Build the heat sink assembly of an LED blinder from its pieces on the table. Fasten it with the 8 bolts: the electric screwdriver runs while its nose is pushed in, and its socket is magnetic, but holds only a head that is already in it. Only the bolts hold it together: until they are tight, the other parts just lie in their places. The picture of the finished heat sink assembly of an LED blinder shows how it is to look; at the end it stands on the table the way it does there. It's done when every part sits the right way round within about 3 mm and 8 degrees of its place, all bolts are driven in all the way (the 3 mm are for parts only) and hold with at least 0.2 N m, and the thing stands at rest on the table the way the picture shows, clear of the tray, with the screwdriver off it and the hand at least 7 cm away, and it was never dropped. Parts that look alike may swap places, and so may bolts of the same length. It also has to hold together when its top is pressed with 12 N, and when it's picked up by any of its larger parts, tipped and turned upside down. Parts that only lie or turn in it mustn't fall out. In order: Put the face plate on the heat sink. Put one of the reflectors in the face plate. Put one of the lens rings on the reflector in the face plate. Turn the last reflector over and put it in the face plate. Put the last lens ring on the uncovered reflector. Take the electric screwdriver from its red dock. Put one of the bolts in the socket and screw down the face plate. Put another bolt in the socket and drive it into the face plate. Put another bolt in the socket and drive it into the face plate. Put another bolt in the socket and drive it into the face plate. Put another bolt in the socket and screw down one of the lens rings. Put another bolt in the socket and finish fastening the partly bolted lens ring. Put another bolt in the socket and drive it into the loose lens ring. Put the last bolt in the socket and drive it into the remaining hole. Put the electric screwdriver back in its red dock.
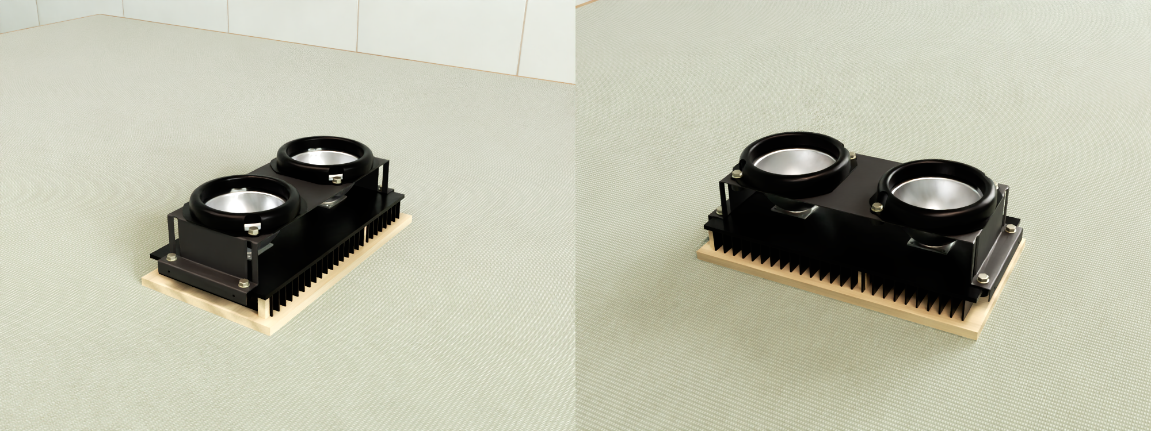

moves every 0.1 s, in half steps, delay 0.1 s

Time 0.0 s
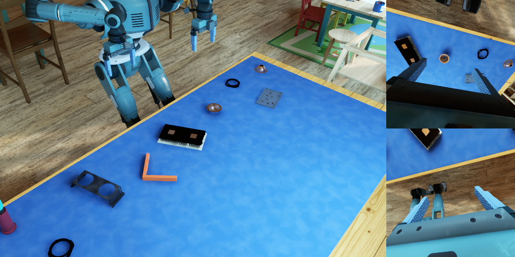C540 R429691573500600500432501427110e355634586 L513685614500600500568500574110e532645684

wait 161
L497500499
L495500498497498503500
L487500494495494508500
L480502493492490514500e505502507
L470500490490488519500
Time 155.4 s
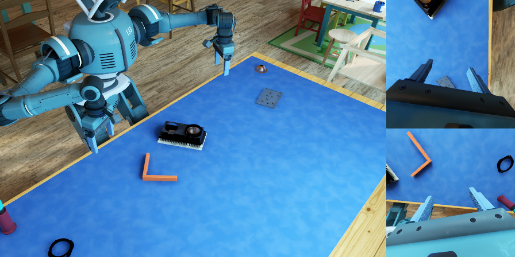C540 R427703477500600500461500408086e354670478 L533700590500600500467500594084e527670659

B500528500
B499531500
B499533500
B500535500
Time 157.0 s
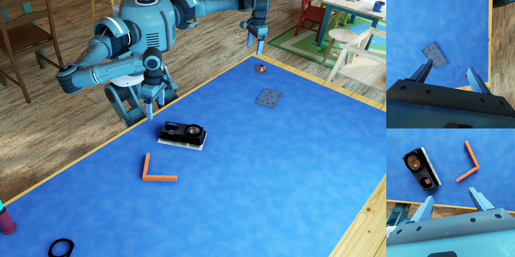C540 R468703522500600500461500408086e395670522 L574700635500600500467500594084e568670704

B500533500
B499531499
B499528500
B500525500
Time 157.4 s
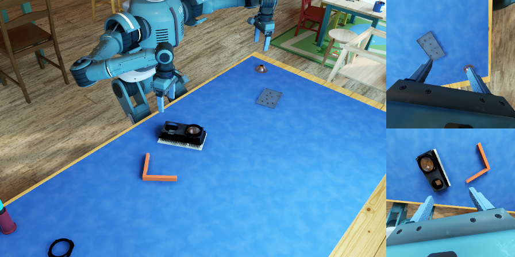C540 R477703532500600500461500408086e404670532 L584700645500600500467500594084e577670714

B500522500
B500519500
B500515500
B500512500
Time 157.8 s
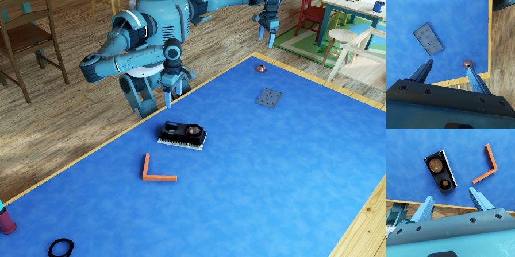C540 R483703538500600500462500408086e411670540 L590700652500600500467500594084e584670721

B500508500
B500505500
hold
hold
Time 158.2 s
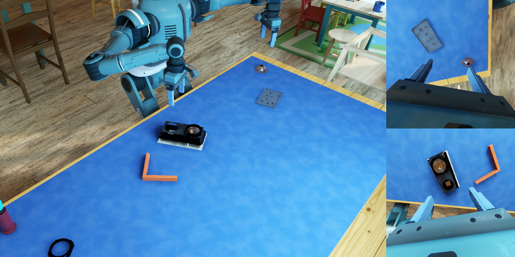C540 R486703541500600500462500408086e413670542 L592700654500600500467500594084e586670724

hold
hold
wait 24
L501504504500500500490
L502510512
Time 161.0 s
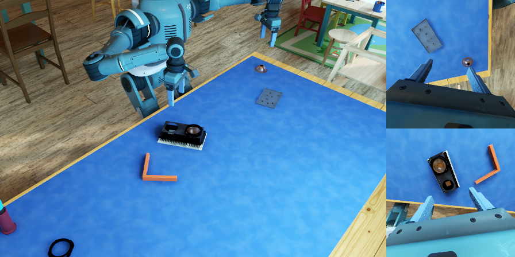C540 R485703540500600500462500408086e413670542 L592700654500600500467500594084e586670724

L504524528
L510540548500502500500
L514556563
L515568572500502500500
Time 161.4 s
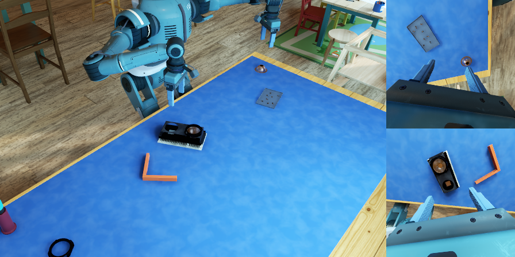C540 R485703540500600500462500408086e413670542 L593705659500600500467500594074e584672730

L516578575500502500500
L516582575500502500500
L517584573500502500500
L516586569
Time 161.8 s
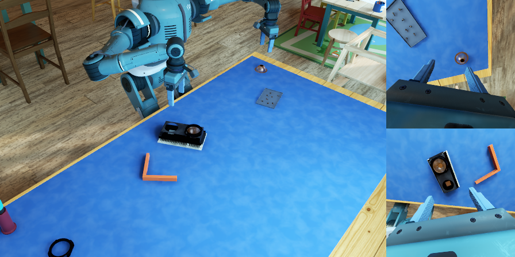C540 R485703540500600500462500408086e413670542 L596721675500600500468500595074e575673746

L511586562500502500500
L509586552
L507578536
L503564520
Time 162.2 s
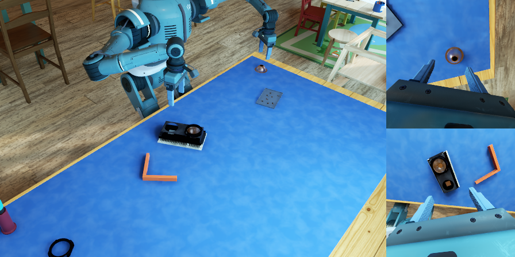C540 R485703541500600500462500408086e413670542 L599739688500600500470500595074e568671755

L501544508
L501526502
L500514500
hold
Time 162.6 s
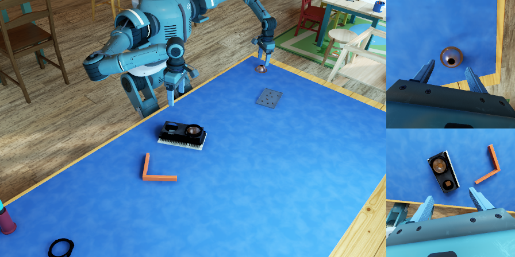C540 R485703540500600500461500408086e413670542 L600749690500600500470500595074e568672755

hold
hold
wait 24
L500502500
L498508501
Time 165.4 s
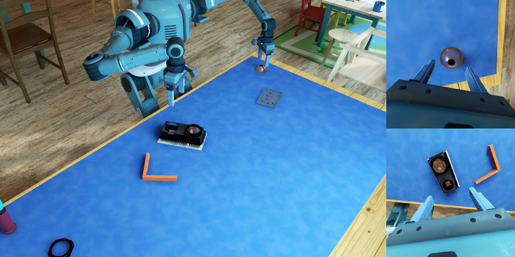C540 R485703540500600500462500408086e413670542 L600750690500600500470500595074e568672754

L496518501
L496528500499502498500
L497534499
L496536500500500500500
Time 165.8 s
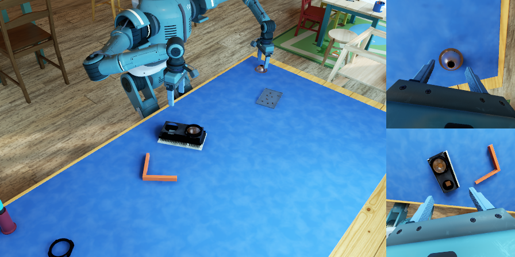C540 R485703540500600500462500408086e413670542 L599753690501600500470500595074e569672754

L498532501
L501524502
L501514504
hold
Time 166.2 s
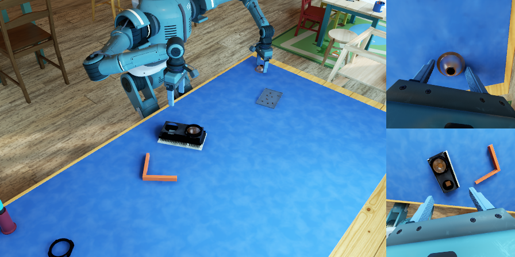C540 R485703540500600500462500408086e413670542 L599760691500600500470500595074e570674753

hold
L500500500
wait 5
L500500500500500500460
L500500500500500500460
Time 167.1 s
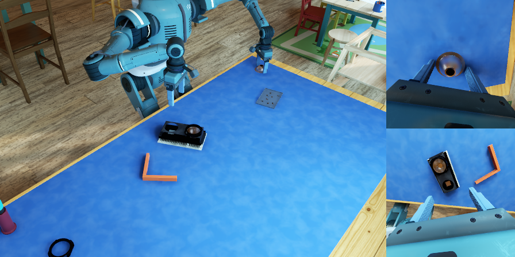C540 R485703540500600500462500408086e413670542 L599760691501600500470500595074e570674753

L500500500500500500460
L500500500500500500460
L500500500500500500490
L500500500500500500490
L500500500500500500490
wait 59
R500500500500502500460 L500498500
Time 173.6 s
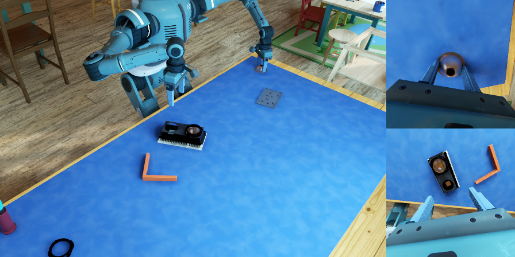C540 R485703540500600500462500408086e413670542 L599760691501600500470500595053e570674753

R503502503503506497460 L500494500
R508504505508512493460 L499484498
R515508511515522488460 L499468498
R521510515520530486460 L498450494
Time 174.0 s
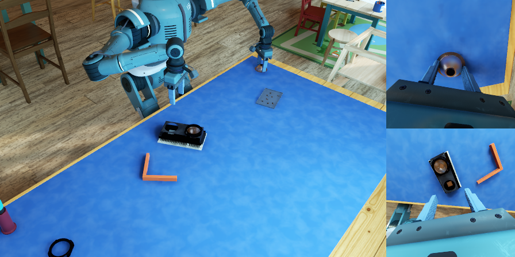C540 R486704541502600502459502409066e413671542 L599760691501600500470500595053e570674753

R526512522528538483460 L490434485495504504500
R530512527533544481500 L480428469489510511500
R530512529536546482500 L470438449482516515500
R532512528537544486500 L461454433477520519500
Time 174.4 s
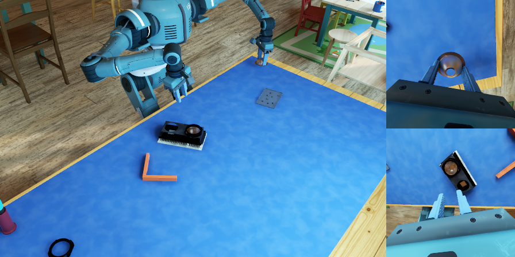C540 R491706545517597519437525426025e410673543 L597746687498600496473503596053e568671755

R532510528540542487500 L457464427474522521500
R532508528542540488500 L456468425471522520500
R532508528544540492500 L453472424469522519500
R532508528545538494500 L453476424469522519500
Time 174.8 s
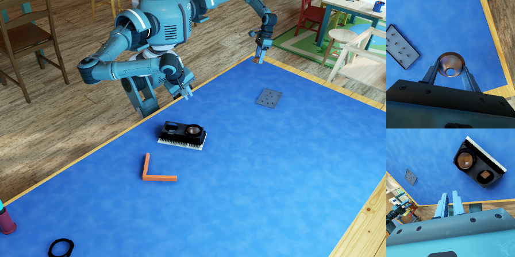C540 R498709551535586537423549460012e407675545 L588738673482596480487518598053e570673752

R530506529547536495500 L456476425469520519500
R530506529548534497500 L458474424468520517500e520508475
R531506531551530498500 L458474424467520515500
R532508533551528500500 L456476425465518514500
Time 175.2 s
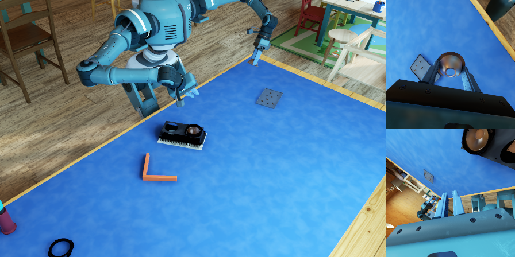C540 R504710558550569552419558500012e405678546 L578732657466586463498539592053e574675748

R531508531552526501500 L457478427465518514500
R532506528553524503500 L457478429464518512500
R533506530553520505500 L459480426464516512500
R534506532553518505500 L459480426461514511500e519522465
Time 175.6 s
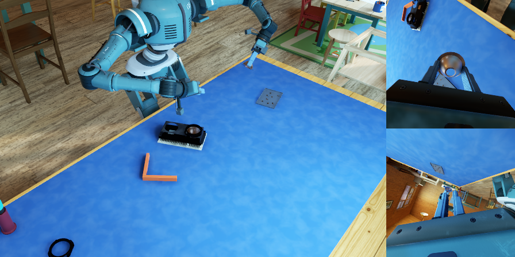C540 R511712564560547564422550537012e405682546 L569728641452571449505561579053e578679741

R534506532555516504500e518528497 L459478426461514511500
R536504533555512504500 L459476428461512509500
R538502532553510505500 L457476429461510509500
R540504538550506508500 L457478427461510509500
